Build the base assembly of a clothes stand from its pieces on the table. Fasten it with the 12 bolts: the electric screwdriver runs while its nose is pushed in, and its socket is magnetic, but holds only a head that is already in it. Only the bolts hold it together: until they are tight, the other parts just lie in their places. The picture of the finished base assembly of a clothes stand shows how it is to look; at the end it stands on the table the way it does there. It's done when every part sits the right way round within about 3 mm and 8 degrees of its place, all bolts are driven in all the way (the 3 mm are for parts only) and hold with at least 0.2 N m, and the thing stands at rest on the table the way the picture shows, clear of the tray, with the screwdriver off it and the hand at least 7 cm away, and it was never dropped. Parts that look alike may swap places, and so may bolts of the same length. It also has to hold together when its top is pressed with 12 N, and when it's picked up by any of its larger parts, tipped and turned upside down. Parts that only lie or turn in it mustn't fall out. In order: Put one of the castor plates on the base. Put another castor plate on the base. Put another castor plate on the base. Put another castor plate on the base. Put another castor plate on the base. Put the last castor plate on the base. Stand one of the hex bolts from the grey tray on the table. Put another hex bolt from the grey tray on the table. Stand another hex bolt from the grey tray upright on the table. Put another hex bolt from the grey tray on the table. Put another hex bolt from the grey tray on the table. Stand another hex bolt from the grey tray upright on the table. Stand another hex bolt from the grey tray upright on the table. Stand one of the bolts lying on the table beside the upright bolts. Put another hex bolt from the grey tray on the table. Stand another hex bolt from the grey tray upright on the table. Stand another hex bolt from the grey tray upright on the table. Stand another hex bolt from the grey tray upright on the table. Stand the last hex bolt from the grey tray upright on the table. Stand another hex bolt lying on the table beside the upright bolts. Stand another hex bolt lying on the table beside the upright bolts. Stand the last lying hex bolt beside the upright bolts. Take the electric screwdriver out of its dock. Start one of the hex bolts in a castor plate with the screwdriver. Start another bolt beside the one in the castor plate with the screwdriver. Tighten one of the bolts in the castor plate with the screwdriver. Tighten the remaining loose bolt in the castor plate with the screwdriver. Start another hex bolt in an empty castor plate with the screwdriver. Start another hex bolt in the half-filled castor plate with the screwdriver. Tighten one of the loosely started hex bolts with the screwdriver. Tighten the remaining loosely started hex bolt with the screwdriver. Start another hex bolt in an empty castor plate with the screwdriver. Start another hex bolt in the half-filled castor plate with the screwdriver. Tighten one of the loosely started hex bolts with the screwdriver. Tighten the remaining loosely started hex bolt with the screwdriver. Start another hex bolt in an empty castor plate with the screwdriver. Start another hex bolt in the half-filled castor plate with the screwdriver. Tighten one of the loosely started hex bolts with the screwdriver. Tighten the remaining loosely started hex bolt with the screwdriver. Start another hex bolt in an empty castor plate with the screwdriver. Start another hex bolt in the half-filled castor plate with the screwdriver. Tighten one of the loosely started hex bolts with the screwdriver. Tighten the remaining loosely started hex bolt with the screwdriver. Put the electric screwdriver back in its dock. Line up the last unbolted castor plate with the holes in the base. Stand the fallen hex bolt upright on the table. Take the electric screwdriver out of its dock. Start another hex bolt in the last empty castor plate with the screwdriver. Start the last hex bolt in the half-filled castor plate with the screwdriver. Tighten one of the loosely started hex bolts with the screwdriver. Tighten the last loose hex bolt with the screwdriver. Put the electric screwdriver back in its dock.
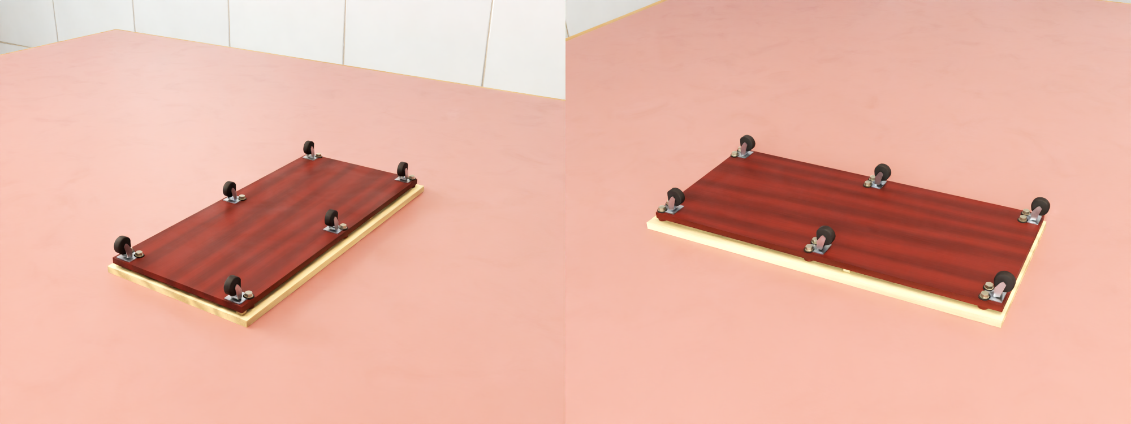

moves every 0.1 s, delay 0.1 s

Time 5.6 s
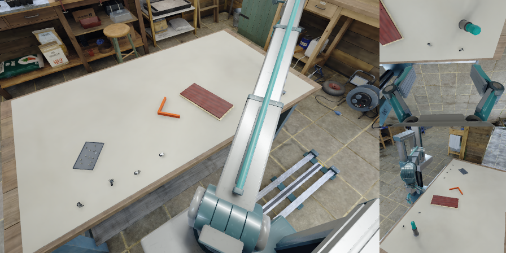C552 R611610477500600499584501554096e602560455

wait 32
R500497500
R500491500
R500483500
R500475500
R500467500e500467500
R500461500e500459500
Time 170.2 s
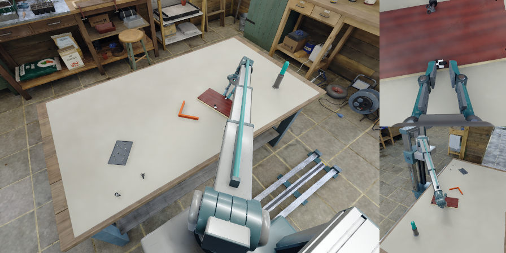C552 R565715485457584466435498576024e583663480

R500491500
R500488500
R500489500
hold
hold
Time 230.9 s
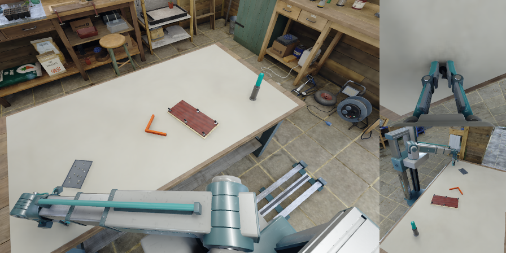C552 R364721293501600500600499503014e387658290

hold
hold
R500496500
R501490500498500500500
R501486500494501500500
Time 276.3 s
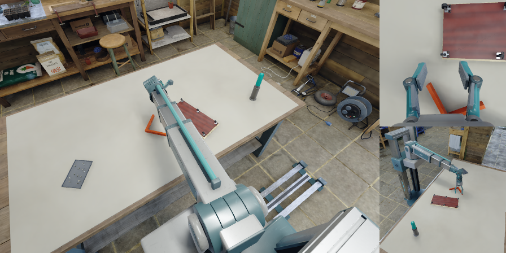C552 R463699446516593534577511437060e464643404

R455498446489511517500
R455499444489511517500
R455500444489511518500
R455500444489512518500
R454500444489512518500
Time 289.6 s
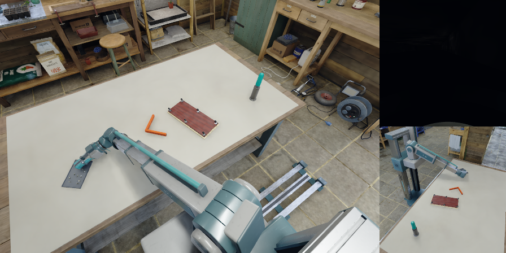C552 R356719357424535444559500419010e416689373

R500499500500500500510
R501497498
R502496497
hold
hold
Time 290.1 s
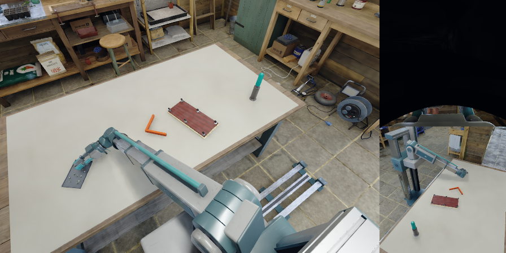C552 R356718357424535444559500419019e416688373

hold
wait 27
R500500500500499500490
R499500500500495500500
R498500501500492500500
R497501502500489500500
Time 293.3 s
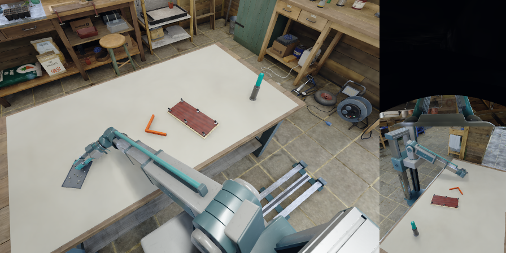C552 R356718357426534443561500421011e416688373

R498502502500489500500
R499503501
R500503500
R501502498
R503501497
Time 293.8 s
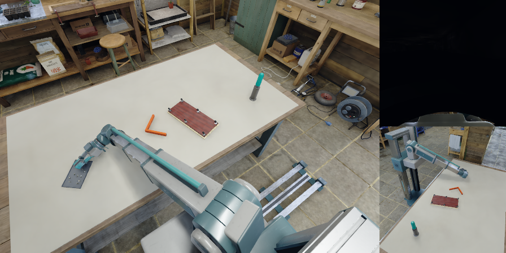C552 R356719357432534435569500428010e411689378

R504500496
hold
R502500498
R501500499
hold
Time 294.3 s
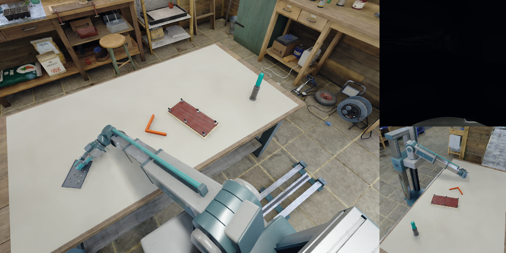C552 R357719356432534435569500428010e412689377

R500499500500499500510
R499497501
R499496502
hold
R499498501
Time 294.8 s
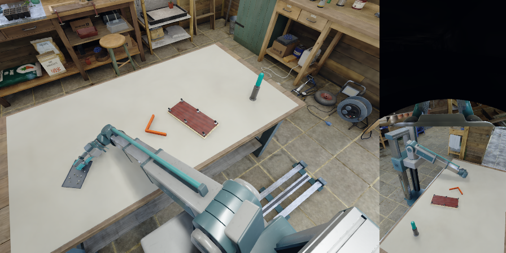C552 R357718356433534434570500429020e412689378

hold
hold
R500500500
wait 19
R500500500500501500490
R500502500
R499503500500502500500
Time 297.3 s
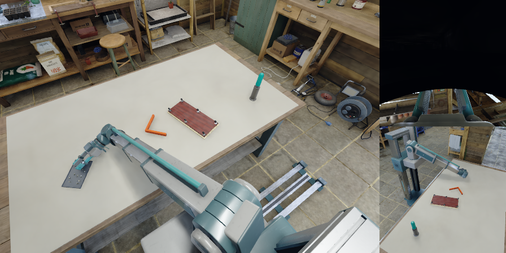C552 R357718356433534435570500428020e412688378

R499504499
R499504499500502500500
R499504499
hold
R500502500
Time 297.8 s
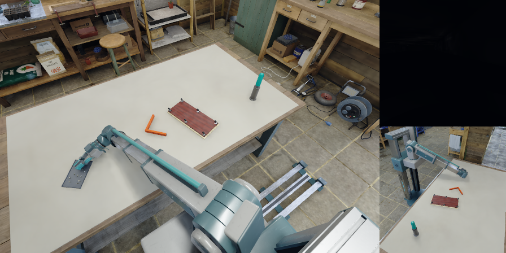C552 R356719356431534436568500427010e412689377

hold
R500502501
hold
R500502501
hold
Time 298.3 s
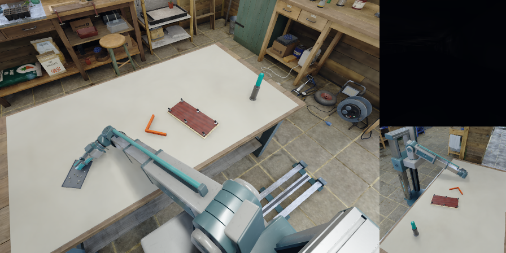C552 R356720356431534436568500427010e412690377

hold
R500501500
R500502500
hold
R500500500
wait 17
R500500499
hold
hold
hold
hold
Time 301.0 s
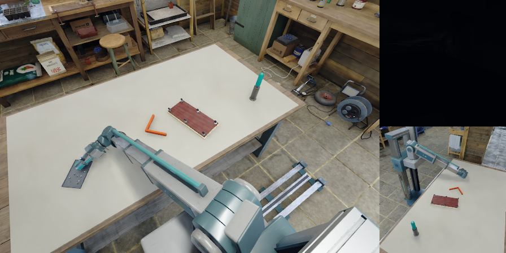C552 R356720356431534436568500427010e412690377

hold
hold
hold
hold
hold
R500500500500500500490
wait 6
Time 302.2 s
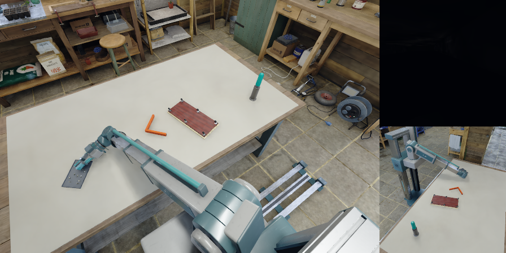C552 R356720356431534436568500427006e412690377

R500499500
R500498500
R500495500
R500492500
R500489500
R501487500
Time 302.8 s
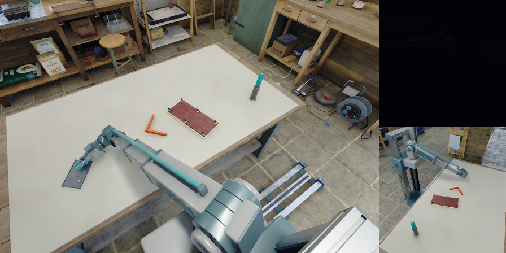C552 R356719356431534436568500427006e412689377

R501489500
hold
R500497500
hold
hold
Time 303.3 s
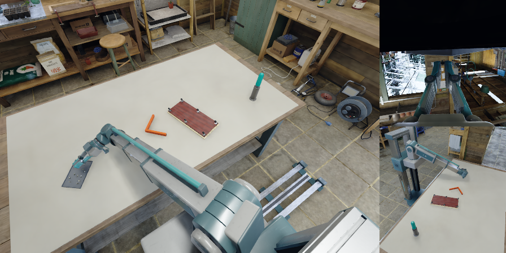C552 R356715356431534436568500427006e413686376

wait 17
R506494501501501498500
R513486503503502495500
R526478506506503490500
R538475509509504486500
R551479511512505481500
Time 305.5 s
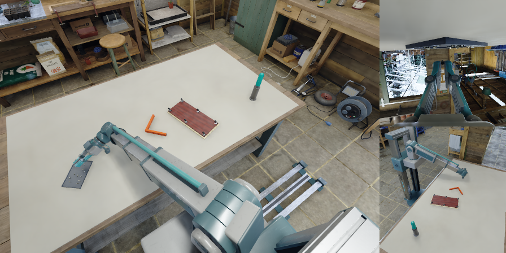C552 R360712357432539438567499426006e416681376

R562485513514506477500
R569491513516506474500
R572495514517507472500
R573498514518507471500
R573500514518508470500
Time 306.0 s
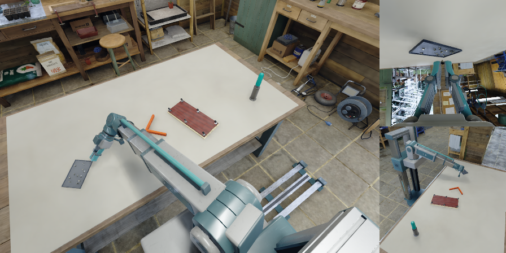C552 R383706362444568453560494420006e432660371

R573501514519508470500
R574503514519508470500
R574504515519508470500
R574505516518508471500
R571508515516507473500
